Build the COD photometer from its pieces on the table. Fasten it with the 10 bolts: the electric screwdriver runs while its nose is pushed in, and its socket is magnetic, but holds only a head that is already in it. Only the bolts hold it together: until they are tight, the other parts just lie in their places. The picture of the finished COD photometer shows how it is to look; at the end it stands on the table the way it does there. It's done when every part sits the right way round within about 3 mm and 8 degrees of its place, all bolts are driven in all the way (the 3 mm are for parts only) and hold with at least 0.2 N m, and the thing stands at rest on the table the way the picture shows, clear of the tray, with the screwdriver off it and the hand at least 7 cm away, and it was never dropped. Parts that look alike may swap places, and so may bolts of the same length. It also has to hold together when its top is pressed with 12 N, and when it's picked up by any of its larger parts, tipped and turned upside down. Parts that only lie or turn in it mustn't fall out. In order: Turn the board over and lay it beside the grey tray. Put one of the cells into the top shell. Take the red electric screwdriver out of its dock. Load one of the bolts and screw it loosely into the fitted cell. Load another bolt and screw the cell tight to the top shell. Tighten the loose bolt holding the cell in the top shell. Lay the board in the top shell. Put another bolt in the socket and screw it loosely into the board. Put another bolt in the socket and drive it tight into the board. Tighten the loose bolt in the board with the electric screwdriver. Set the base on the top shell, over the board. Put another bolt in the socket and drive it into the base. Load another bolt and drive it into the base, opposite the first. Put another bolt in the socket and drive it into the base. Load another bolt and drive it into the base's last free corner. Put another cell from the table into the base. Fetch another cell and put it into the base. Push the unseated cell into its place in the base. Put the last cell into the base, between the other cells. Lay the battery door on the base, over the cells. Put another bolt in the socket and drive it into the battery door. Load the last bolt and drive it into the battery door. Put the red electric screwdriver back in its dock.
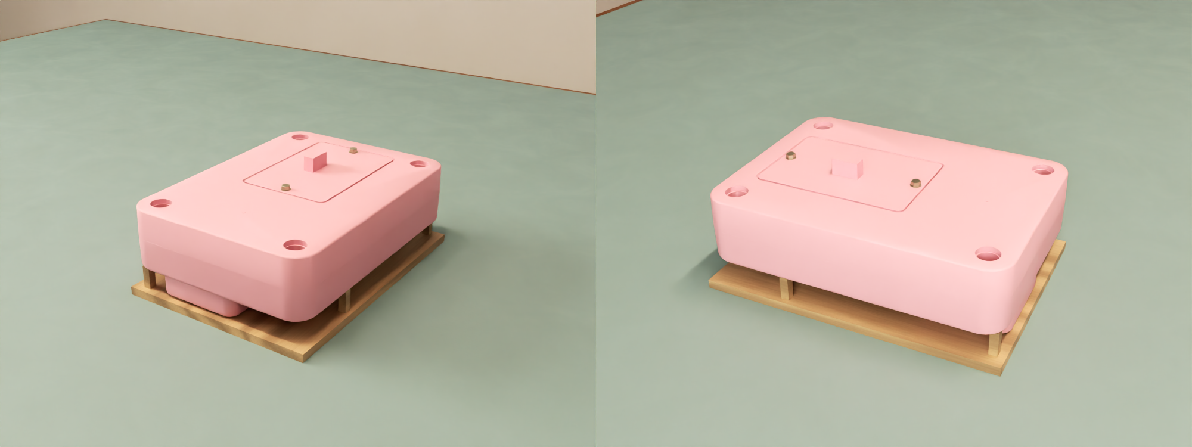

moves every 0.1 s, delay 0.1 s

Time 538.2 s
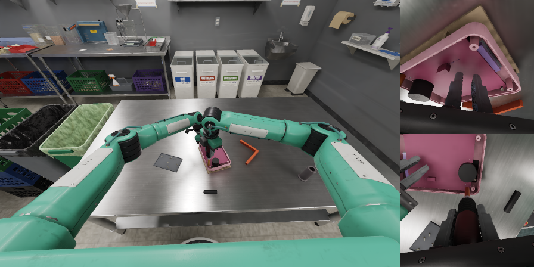C546 R512639352500600500553500415030e600586324 L517667380544587476547500588014e434594325

hold
R499505498
hold
hold
hold
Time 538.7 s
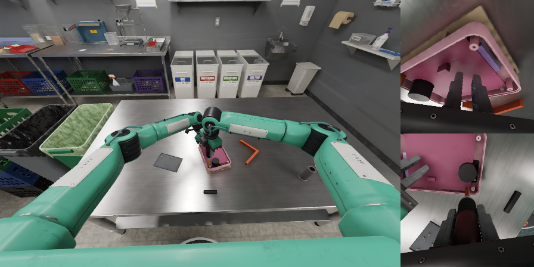C546 R512639352500600500553500415030e600586324 L517667380544587476547500588014e434594325

hold
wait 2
Re496534490
hold
R500504498 L499500499
R500503499 L499502500
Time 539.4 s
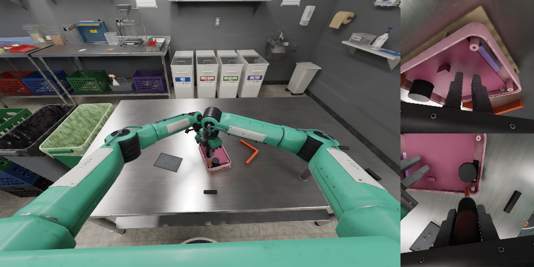C546 R512639352500600500553500415030e599593322 L517667380544587476547500588014e434594325

R500501498 L499504499
L500503499
R499501498 L500502499
R499500498
R499498498
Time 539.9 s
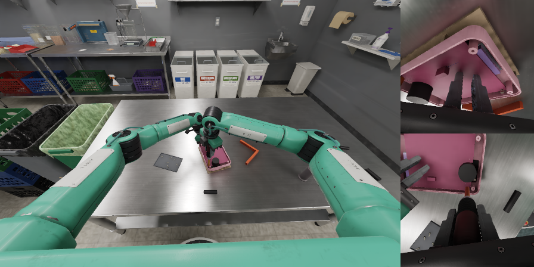C546 R512639352500600500553500415030e599593322 L517668381544587476547500588014e435595325

R499496498
R499493498
R499489498
R499487498
R499492499
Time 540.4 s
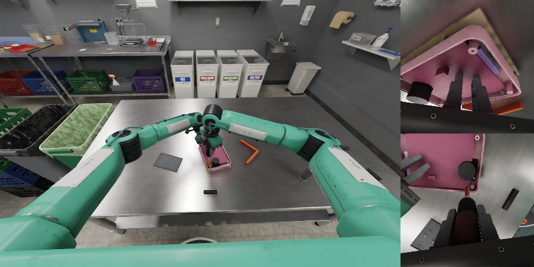C546 R512635351499600499553500415030e599592323 L517668380544587476547500588014e435594325

hold
hold
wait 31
R500493499 L499496499
R501483499 L498486500
R502476503 L496475501
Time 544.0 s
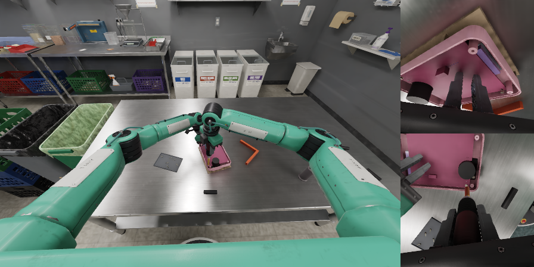C546 R512633351499600499553499415030e599590323 L517667380544587476547500588014e433593325

R505475511 L494469502
R510479522 L489472505500497500500
R516487536 L481482510500491501500e484489502
R519492546 L479492511500486501500
R520496548501500500500 L484498507500483500500
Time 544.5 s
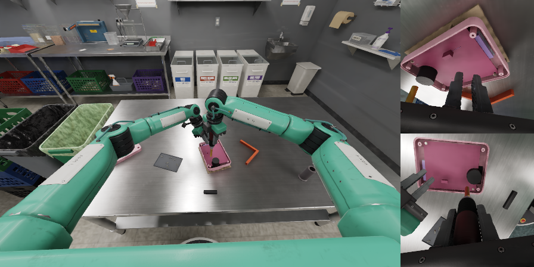C546 R517624363499600499553499415030e600584325 L511655384545587480540500592014e424588326

R521497548 L493499498501482500500
R522500547 L504499487501481500500
R520504543 L514499477500482500500e483496497
R517508535 L523501469500483499500
R512513524 L525506470500486499500
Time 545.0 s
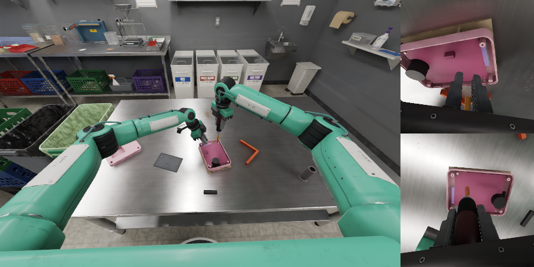C546 R528625387499600499553499415030e598581326 L512655379549587497508500600014e413586324

R506518511 L519516479499492499500
R502518503 L511523489499496499500
R500509500 L505524495
R499501498 L502518497
L500508498e505503500
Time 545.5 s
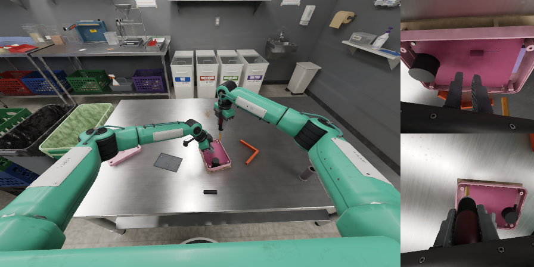C546 R530632392499600500553500415030e597583326 L519665372550587501496500600014e416592323

hold
hold
hold
hold
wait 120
R499502499
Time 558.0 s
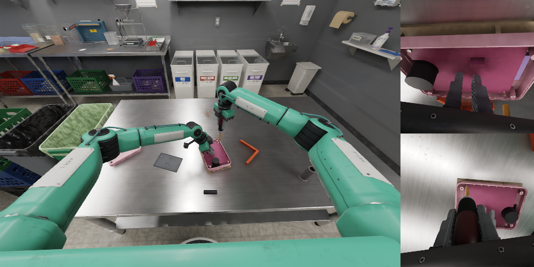C546 R530632392499600500553500415030e597583326 L519666372550587501497500600014e416591323

R498509499
R498510499
hold
hold
hold
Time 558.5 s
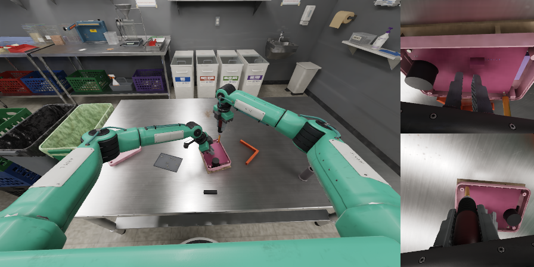C546 R530636392499600500553500415030e596585326 L519666372550587501497500600014e416591323

R500498498
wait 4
R500501499
R500505499
R499509498
R499510498
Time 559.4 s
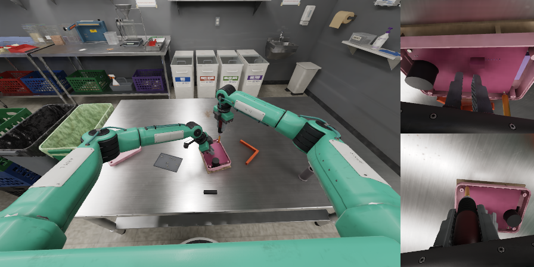C546 R530637392499600500553500415030e596585326 L519666372550587501497500600014e416591323

hold
hold
R499507500
R500506500
hold
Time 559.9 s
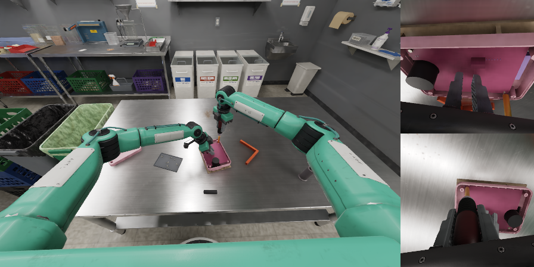C546 R530638393500600501553501415030e596585326 L519666372550587501497500600014e417591324

R498505496
hold
hold
hold
hold
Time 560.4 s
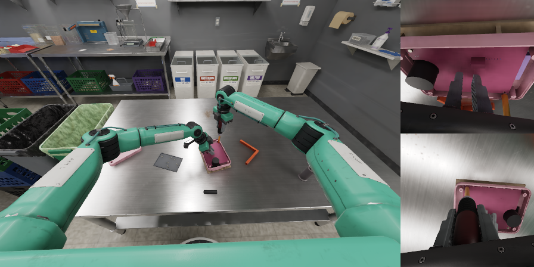C546 R530638392499600500553500415030e596586326 L520666372550587501497500600014e417591324

hold
hold
hold
hold
hold
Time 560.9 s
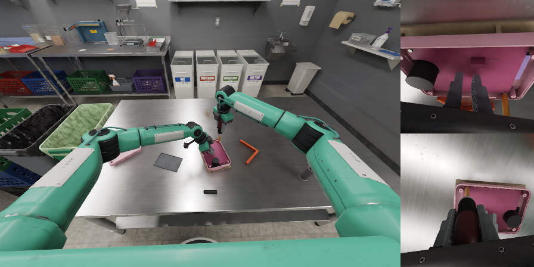C546 R530638392500600500553500415030e596586326 L519666372550587501497500600014e417591324

R500505498
R499505498
hold
hold
hold
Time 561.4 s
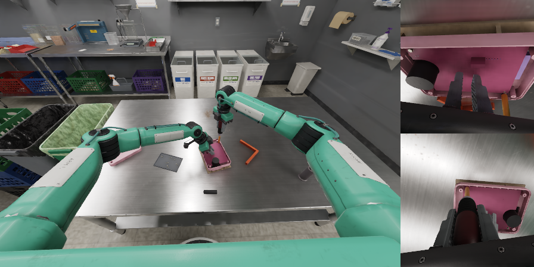C546 R530638392499600500553500415030e596586326 L519666372550587501497500600014e417591324

hold
hold
hold
hold
hold
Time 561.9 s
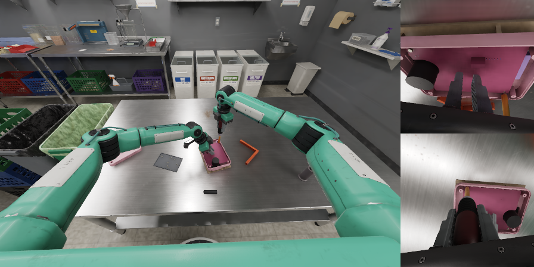C546 R530638392499600500553500415030e596586326 L519666372550587501497500600014e417591324

hold
R499506497
R498505498
hold
hold
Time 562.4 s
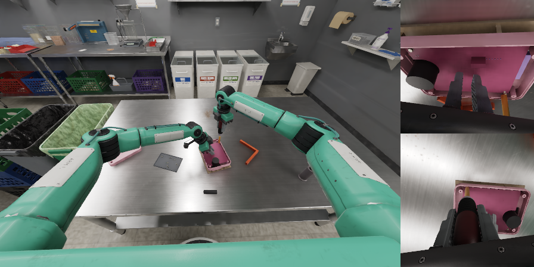C546 R530638392500600499553500415030e596586326 L519666372550587502497500600014e416591324

hold
hold
R500505499
hold
hold
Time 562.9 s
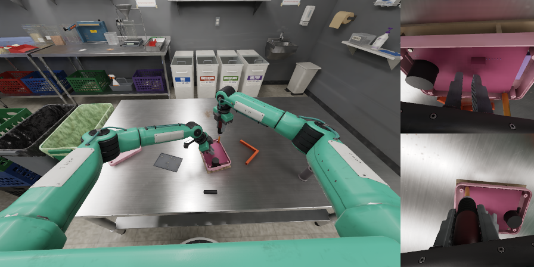C546 R530638392499600499553500415030e596586326 L519666372550587501497500600014e416591323

R500505499
hold
hold
R500505498
hold
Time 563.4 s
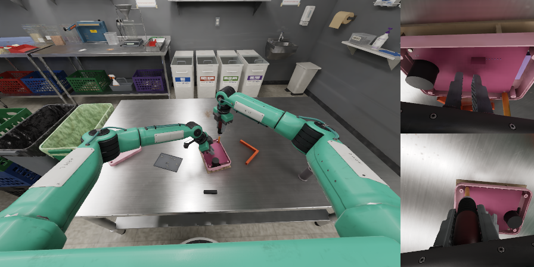C546 R530639392499600499553500415030e596586326 L519666372550587501497500600014e416591324

R500505499
R500505499
hold
hold
hold
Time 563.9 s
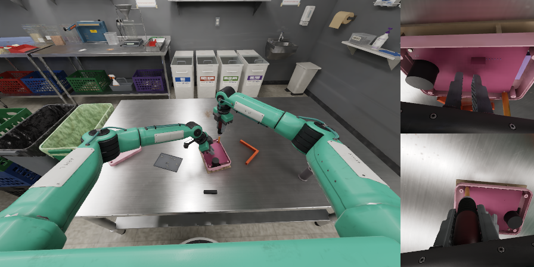C546 R530639392499600499553500415030e596586326 L519666372550587501497500600014e416591324

hold
hold
hold
hold
hold
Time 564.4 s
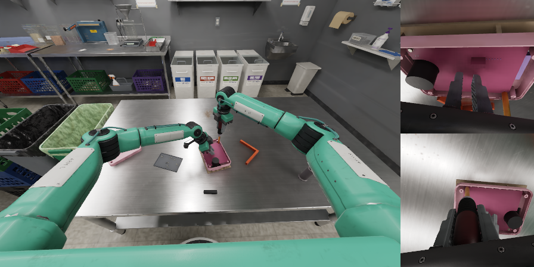C546 R530639392499600499553500415030e596586326 L519666372550587501497500600014e416591324

R500505498
hold
hold
R500505499
hold
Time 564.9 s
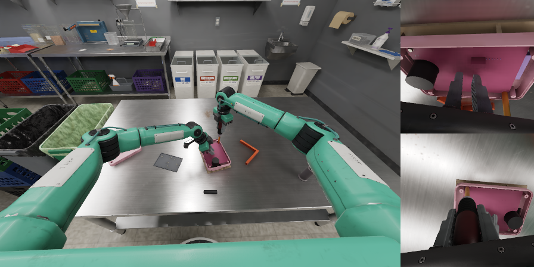C546 R530639392499600500553500415030e596586326 L519666372550587501497500600014e416591324

R499506499
hold
R500505498
hold
hold
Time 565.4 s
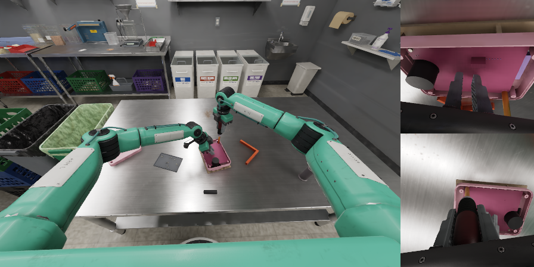C546 R530639392499600500553500415030e596586326 L519666372550587501497500600014e416591324

hold
R500506499
hold
hold
hold
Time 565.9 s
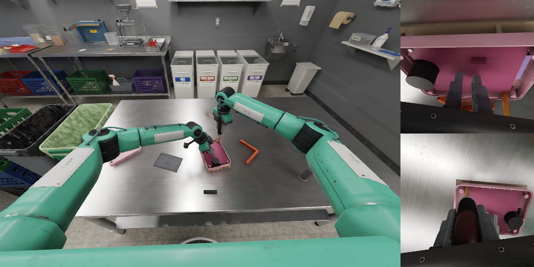C546 R530639392499600499553500415030e596586326 L519666372550587501497500600014e416591324

R500505498
hold
hold
hold
hold
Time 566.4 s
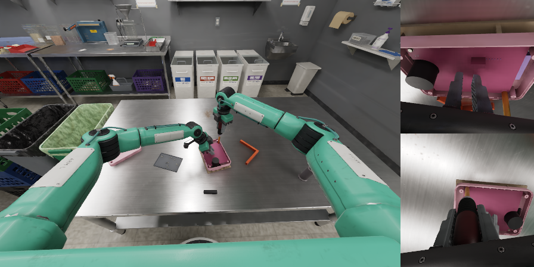C546 R530639392499600500553500415030e596586326 L520666372550587501497500600014e416591324

hold
hold
R499504499 L499502500
R499503499 L499504500
L500504499
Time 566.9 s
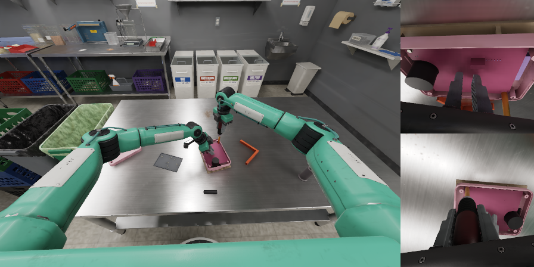C546 R530639392500600499553500415030e595586326 L519667372550587501497500600014e417592323

R500503498 L501503498
R500501498
R500500498
R500498499
R500495499
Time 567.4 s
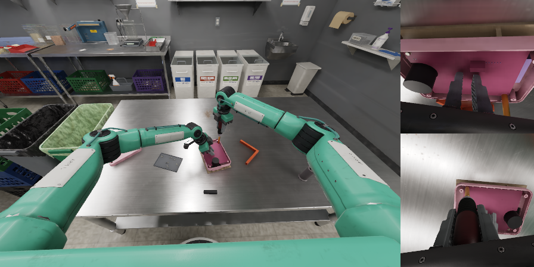C546 R530638392499600500553500415030e596586326 L519668372550587502497500600014e417592323

R500491499
R499487498
R499489498
hold
hold
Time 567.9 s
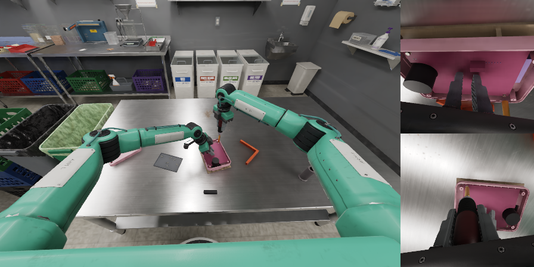C546 R530635392499600500553500415030e596584326 L519668372550587502497500600014e417592323

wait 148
L500500498
R499490499 L498492498
R499480498 L496480498
R504473494 L494470499
R511474488 L492468498500500500504
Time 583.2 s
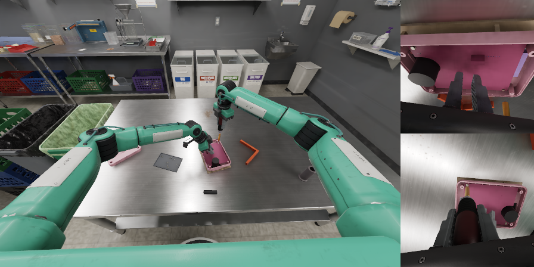C546 R530629391500600500553500415030e597582326 L518661371550587502496500600014e414589323

R522480480 L481476498499498502500
R532487472 L466487499498496504507e477485497
R537491467 L454495499497494506500
R536491465 L448498500496493506505
R535491464 L446501498496492506500
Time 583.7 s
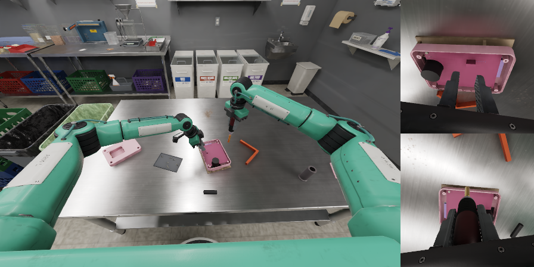C546 R545622377499600500553501415030e616580317 L500655371543590502488503599029e400582321

R535491465 L445502496496492507506e470490488
R535491465 L447500496497493507500
R536491464 L447498498497493507505
R536492464 L448501499497492507500e476492488
R536493465e533492465 L446504500497492507506
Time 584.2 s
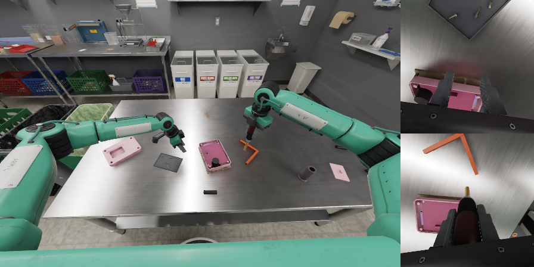C546 R564618360499600500553501415030e636578301 L472655371532595502474507596040e384576314

R536492465 L446504500497492507500
R535491465 L446502499498492506505
R535492464499500500500 L444503497498492507500
R534492466 L442501498498492507504e479493484
R528493473 L443500499498492507500
